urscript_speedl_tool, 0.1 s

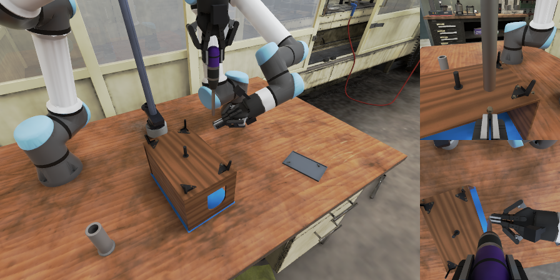R 6 186 592, 0 100 0, 95 0 31, 34. L 29 418 598, -89 38 -24, -26 0 97, 2. Camera 1394, -1 64 77, 100 2 0

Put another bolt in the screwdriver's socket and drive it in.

speedl(in_tool([0.000, 0.000, 0.030, 0.00, 0.00, 0.00]), a=5) # right
rq_move(184) # right
speedl(in_tool([0.000, 0.000, 0.000, 0.00, 0.00, 0.00]), a=5) # left
rq_move(255) # left
